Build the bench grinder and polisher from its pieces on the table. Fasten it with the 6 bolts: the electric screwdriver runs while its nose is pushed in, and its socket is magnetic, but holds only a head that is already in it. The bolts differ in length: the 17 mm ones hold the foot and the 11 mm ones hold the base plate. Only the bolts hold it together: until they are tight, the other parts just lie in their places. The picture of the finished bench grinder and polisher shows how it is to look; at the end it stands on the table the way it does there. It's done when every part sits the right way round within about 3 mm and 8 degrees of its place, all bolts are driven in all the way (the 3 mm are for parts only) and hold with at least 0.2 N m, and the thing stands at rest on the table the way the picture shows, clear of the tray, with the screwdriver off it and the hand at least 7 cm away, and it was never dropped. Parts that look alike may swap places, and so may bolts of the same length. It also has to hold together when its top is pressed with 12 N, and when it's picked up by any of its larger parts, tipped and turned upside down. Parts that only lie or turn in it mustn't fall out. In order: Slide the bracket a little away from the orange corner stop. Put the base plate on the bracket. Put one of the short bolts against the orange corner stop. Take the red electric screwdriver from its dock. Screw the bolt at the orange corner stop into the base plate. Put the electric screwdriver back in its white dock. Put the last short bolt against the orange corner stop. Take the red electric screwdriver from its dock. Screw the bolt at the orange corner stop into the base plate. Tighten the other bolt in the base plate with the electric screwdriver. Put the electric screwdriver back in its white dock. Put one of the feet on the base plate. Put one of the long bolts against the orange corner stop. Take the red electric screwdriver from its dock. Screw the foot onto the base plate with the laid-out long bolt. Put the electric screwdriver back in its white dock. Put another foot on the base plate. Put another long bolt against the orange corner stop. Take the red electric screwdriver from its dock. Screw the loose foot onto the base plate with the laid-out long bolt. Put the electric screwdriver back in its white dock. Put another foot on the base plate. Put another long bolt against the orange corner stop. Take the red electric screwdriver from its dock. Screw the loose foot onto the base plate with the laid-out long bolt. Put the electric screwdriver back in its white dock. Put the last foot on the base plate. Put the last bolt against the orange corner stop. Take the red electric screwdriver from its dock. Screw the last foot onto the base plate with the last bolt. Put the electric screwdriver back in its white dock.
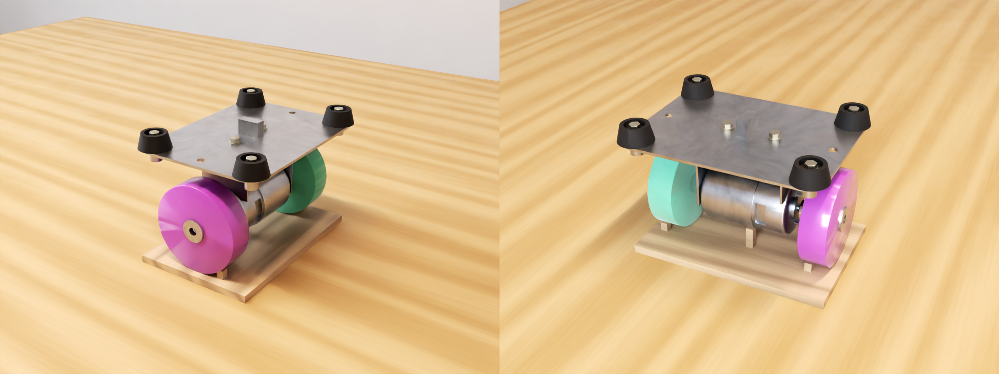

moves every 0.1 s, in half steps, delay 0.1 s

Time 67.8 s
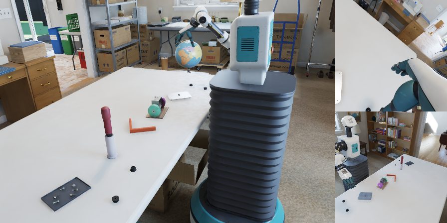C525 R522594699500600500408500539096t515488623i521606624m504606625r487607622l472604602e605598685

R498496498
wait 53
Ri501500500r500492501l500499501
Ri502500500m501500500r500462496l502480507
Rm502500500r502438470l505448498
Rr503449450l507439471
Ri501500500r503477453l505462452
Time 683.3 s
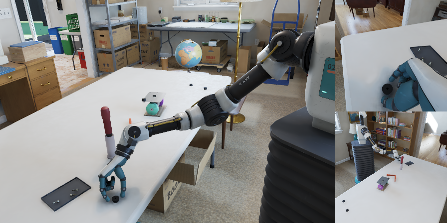C525 R449666431520584450407499463022t515521625i515572625m506543574r490540566l478539560e539609478

hold
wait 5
Rt500504500i500496500
Rt500505500i500495500
Rt500506500i500495500
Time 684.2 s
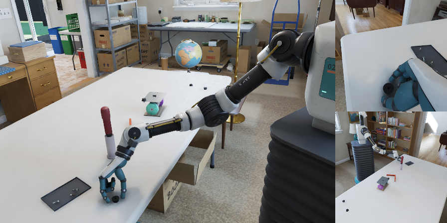C525 R449667431520584450407500463019t516523625i515571626m506543574r490540566l478539560e539609478

Rt499505500i500495500
Rt499505500i500495500
R502496498t499504499i500496499r500500499
Rt500509498i501492498m500500498r500500497l501500498
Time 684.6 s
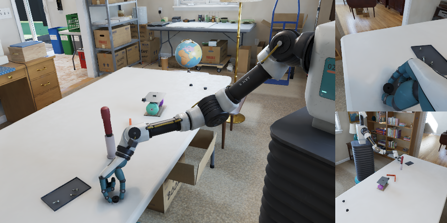C525 R449667431520584450407500463012t516527625i515565626m506543574r490540566l478539560e539609478

Rt500512496i501489496m500500497
Ri501489497m500500497r500500497l501501497
Rt500511497m500500497r500500497
Rm500500497r500500497l501500498
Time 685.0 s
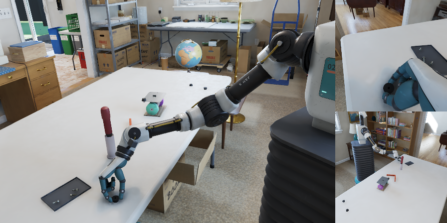C525 R449667431520584450407499463010t516529624i515564625m506544571r490540563l479540557e539609478

Rm500500497r500500497l500500498
Rm500500497r500500497l500500498
Rm500500497l500500498
Ri502489497m500500497r500501497l500501498
Rm500500497l500501498
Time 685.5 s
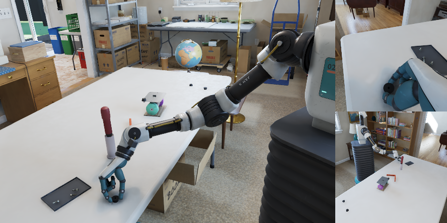C525 R449667431520584450407499463010t516529624i515564625m506544566r490540558l479540553e539609478

Rm500501498l500501498
Rm500501498r499501499
R502492498504500501500m500501499l500501499
R503488496507500504500r500502499
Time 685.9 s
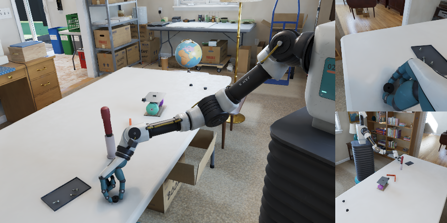C525 R449667431520585451407500463010t515529624i516564625m506545563r490541556l478541551e539609478

R505486495517500506500
R507486495527500509500
R506486493534500513500
R506490491538500516500
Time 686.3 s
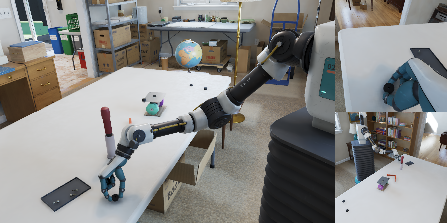C525 R449665430514593466407500463010t515529624i516564625m506545563r490543556l478542551e542612476

R504492491539500518500t501511497r499500500
R504494493541500519500
R504494493542500517500
R504494491542500517500
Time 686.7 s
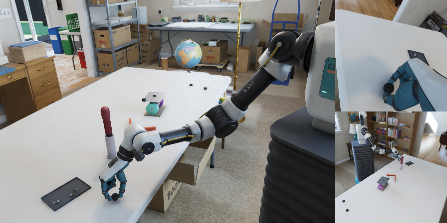C525 R449665430502600495407500463010t515529624i516564625m506545563r490543556l478542551e546617468

R504496491542500517500
R506498493543500517500
R506498493543500517500
R506498493543500519500
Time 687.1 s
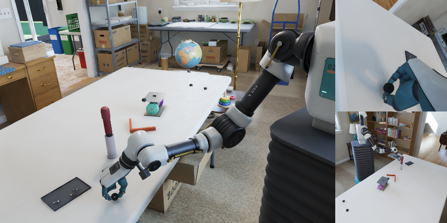C525 R449664430490596525407500463010t515529624i516564625m506545563r490543556l478542551e550620456

R506498493543500519500t502511498
R505500495543500517500
R505502495542500517500
R506502493538500516500
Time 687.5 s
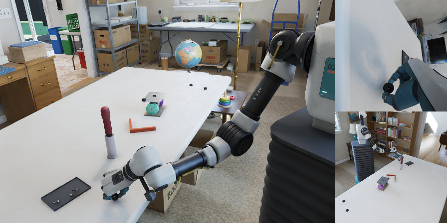C525 R449665429479582553407500463010t516530624i516564625m506545563r490543556l478542551e554621446

R506502493528500512500
R503500495519500508500
hold
R502496498504498503500
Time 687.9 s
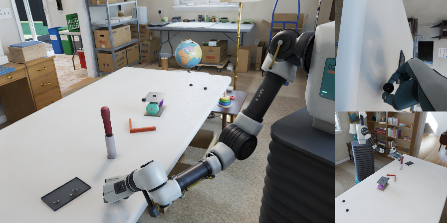C525 R449665429474572564407500463010t516530625i516564625m506545563r490543556l478542551e555620442

hold
hold
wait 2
R502498500t500511497
R502500500
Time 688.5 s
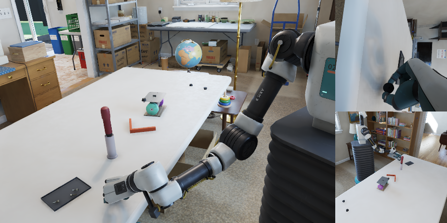C525 R449665429473572564407500462010t516530625i516564625m506545563r490543556l478542551e555620442

R502500500
R502500500
R502500500
R502500500
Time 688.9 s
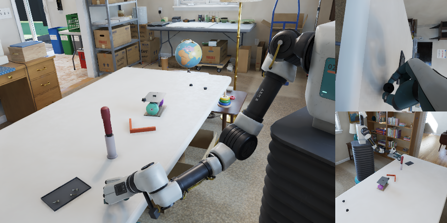C525 R449666429473572564407500462010t516530624i516564625m506545563r490543556l478542551e555620442

R502500498
R502500498
Rt501511497
R502496500
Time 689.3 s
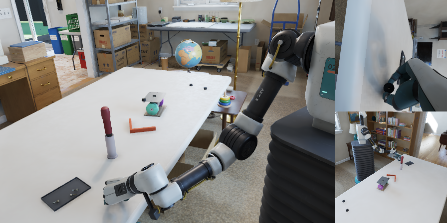C525 R449667429473572564407499462010t515530624i515564625m506545563r490543556l478542551e555620442

Rt502510497
hold
hold
Rt502511497
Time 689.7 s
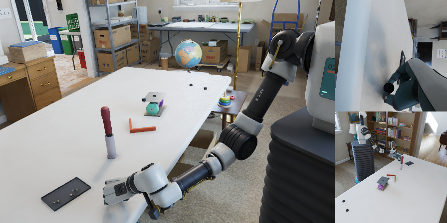C525 R449667429473572564407500462010t516530624i516564625m506545563r490543556l478542551e555620442

hold
hold
Rt501509498i501491498
Rt500503499i500497499
Rt500499500i500501500
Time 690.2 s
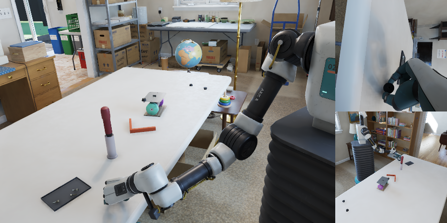C525 R449667429473572564407500462010t516529624i515564625m506545563r490543556l478542551e555620442

Rt500497500i500503500
Rt500498500
hold
Rt500496500i500504500m500499504r500499502l500499501
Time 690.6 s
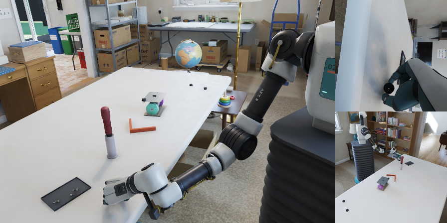C525 R449667429473572564407500462014t516527624i515567625m506545563r490543556l478542551e555620442

Rm500498507r500498506l501498505
Rm500498507r500500505l500499504
Rm500500506r500500503l501498504
Rm500501504r500500502l501498503
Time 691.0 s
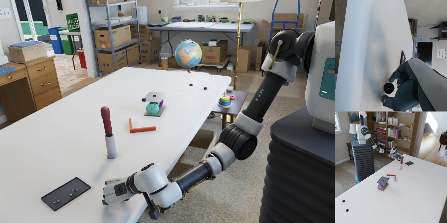C525 R449667429473572564407500462019t516523624i515571625m506543571r490542561l478540556e555620442

Rm500500502r500500502l501499503
Rm500500502r500500502
Rr500500502
Rl500500501
Rr500499501
Rr500499501
hold
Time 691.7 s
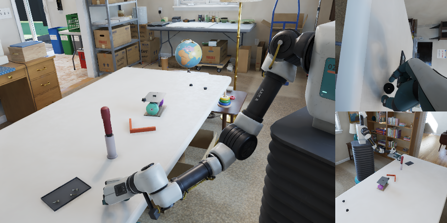C525 R449667429473572564407500462019t516523624i515571625m506543574r490541565l479539559e555620442

R502496502495502497500r500500501
R501494504485502495500
R501490506473502491500
R501492506466500487500
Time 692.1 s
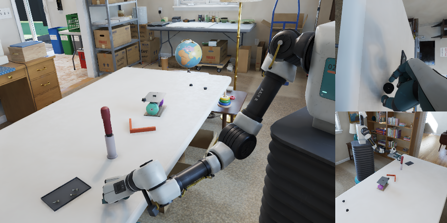C525 R449666429477579557407499463019t516523624i515571625m506543574r490541566l479539559e554621445

R498490508460500484500
R499490506457500481500
R499490506457500481500
R501492506455500483500
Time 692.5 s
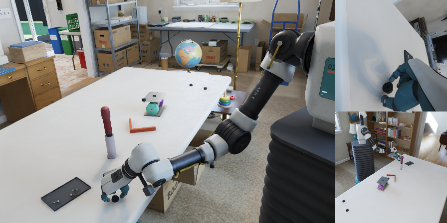C525 R449666430488594531407500463019t516523624i515571625m506543574r490541566l479539559e551620454

R501492506455500483500
R501494506455500483500
R499494506455500483500
R501498506455500481500
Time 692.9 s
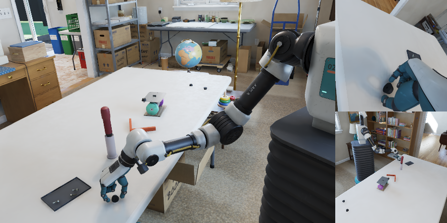C525 R449666430500600498407500463019t516523624i515571625m506543574r490541566l479539559e547617466

R501498506457498481500
R500498508458500483500
R500498508458500483500
R500502508458500483500
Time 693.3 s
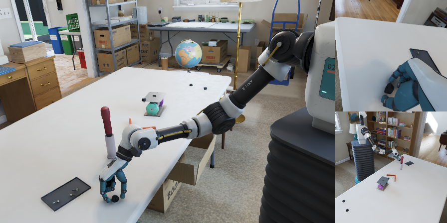C525 R449666430513594469407501462019t516523624i515571625m506543574r490541566l479539559e543612475

R499500506460500484500
R499500506464502485500
R500496502473502491500
R502496502483500494500
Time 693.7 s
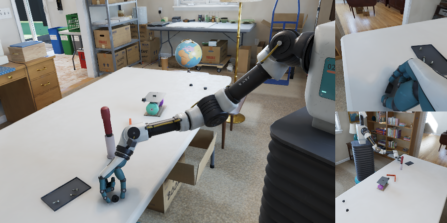C525 R449667431522582446407501463019t516523624i515571625m506543574r490541566l479539559e538608477

R502494500490500498500
hold
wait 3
Rt500503500i500497500
R504496499t500505500i500496500
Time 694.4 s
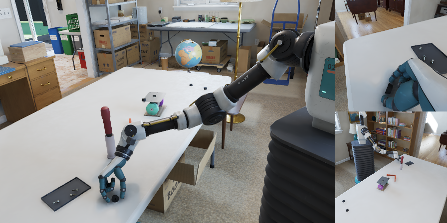C525 R449666431523579443407500463018t516524624i515570625m506543574r490541566l479539559e537607477

Rt499505500i499496500
Rt499504500i499495500
Rt499504500i500495500
Rt500503499i501496499
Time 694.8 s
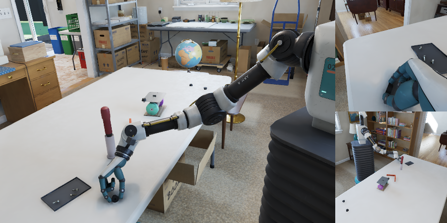C525 R449666431523579443407500463011t515529624i515566626m506543574r490541566l479539559e537607478

Rt501507498i501493498m500500498r500500498l500501498
Rt502511497i502489497m500500497r500500497l501500497
Ri501490497m500500497r500500497l501501497
Rt501511497i501490497m500500497r500500497l501501497
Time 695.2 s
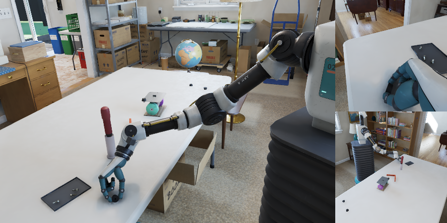C525 R449667431523579443407500463009t515530624i515564625m507543571r490541563l479539556e537607477

Rm500500497r500500497
Rm500500497r500500497l500500498
Rm500500497r500501497l500500498
Rm500500497l500500498
Rm500500497r500501497l500501498
Rm500500497
Rm500501498r500501498l500501499
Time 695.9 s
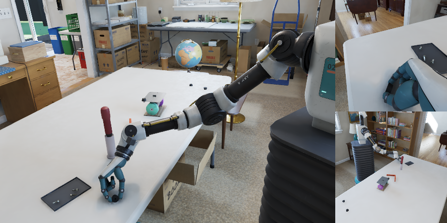C525 R449667431523579443407500463009t515530624i515564625m507544564r490542557l479541552e537607477

Rm500501498
R504492499504500501500m500501499r500501499
R504490499507500504500l500501500
R505488497517498508500
R505488495527498509500
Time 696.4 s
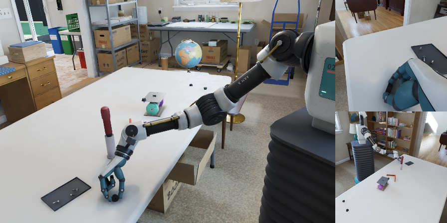C525 R449666431522582446407500463009t515530624i515564625m507545563r490543556l478542551e538608478

R506488493532500513500
R506490493536500515500
R506492493538500516500
R506494493540500516500
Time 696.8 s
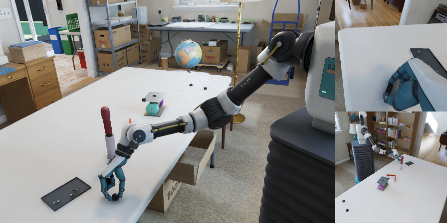C525 R449665430514594467407500462009t515530624i515564625m507545563r490543556l478542551e543613475

R504494491539500518500
R504492491539500518500
R504494493542500517500
R504494493543500517500
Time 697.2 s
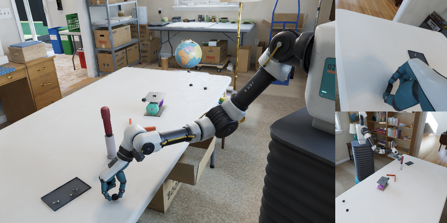C525 R449664430501600495407500462009t515530624i515564625m507545563r490543556l478542551e547617466

R506498493543500517500
R506500493542500517500
R506500493542500517500
R506498493543500517500
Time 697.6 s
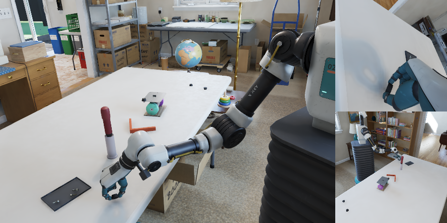C525 R449664430490596525407500463009t515530624i515564625m507545563r490543556l478542551e551620454

R506500493543500517500
R506500493543500519500
R505502495541500519500
R505504495542500517500
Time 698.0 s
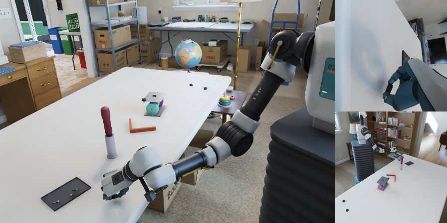C525 R449665429479582553407500463009t515530624i515564625m507545563r490543556l478542551e554621445

R505506495540500516500
R505506495536500515500
R503506495526500511500
R503504495517498508500
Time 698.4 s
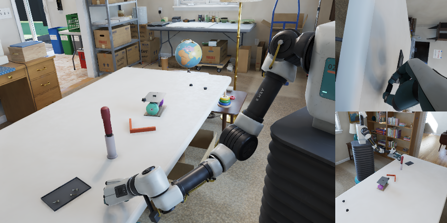C525 R449666429471562573407500463009t515530624i515564625m507545563r490543556l478542551e554619439

R503500496509498504500
hold
hold
hold
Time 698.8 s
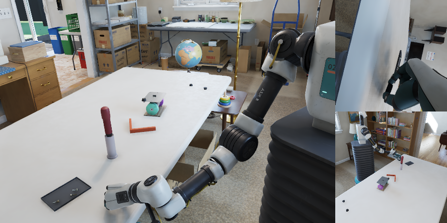C525 R449666428469557576407500462009t515530624i515564625m507545563r490543556l478542551e554619438

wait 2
R504498501
R504500501
R502500500t500510497
R502500500
R502500498
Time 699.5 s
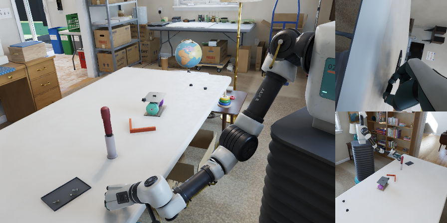C525 R450667429469557576407500462009t515530624i515564625m507545563r490543556l478542551e554619438

R502502498
R500502498
R502496500
hold
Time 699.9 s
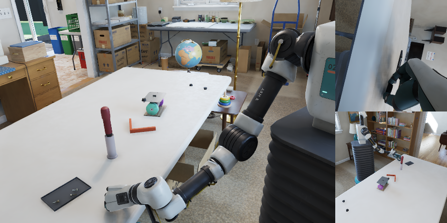C525 R449668429469557576407500462009t515530624i515564625m507545563r490543556l478542551e554619438

hold
hold
Rt502511498
hold
hold
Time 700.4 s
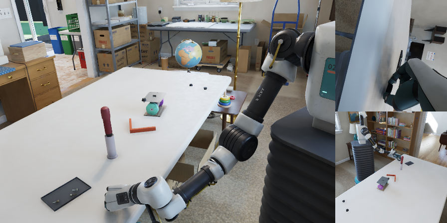C525 R450668429469557576407500462009t515530624i515564625m507545563r490543556l478542551e554619438

Rt501510497
Rt501505499i501495499
Rt500499500i500501500
Rt500497500i500502500
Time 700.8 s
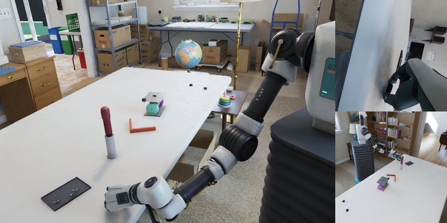C525 R450668429469557576407500462010t515530624i515565625m507545563r490543556l478542551e554619438

Ri500502500
hold
hold
Rt500495500i500505500m500499504r500499502l500498502
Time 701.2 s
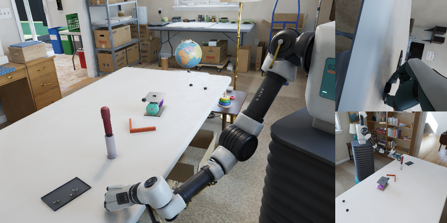C525 R450668429469557576407500462013t514527624i515567625m507545563r490543556l478542551e554619438

Ri500507500m500498507r500498506l500499503
Ri500507500m500498507r500500505l501498505
Ri500505500m499500506r500499503l500499504
Rt501499500m499501504r500500502l500500502
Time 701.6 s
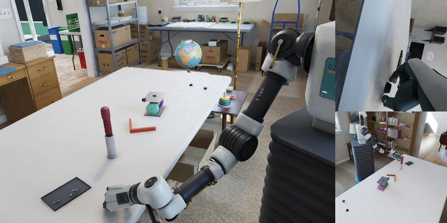C525 R450668429469557576407500462020t514523624i515574625m507542570r490542561l479540555e554619438

Rm500501503r500500502l500500502
Ri500498500r500499504l501499503
Rt501508499i501493499r500499502l501499502
Rt502517496i502484497m500500497r500500499l500500499
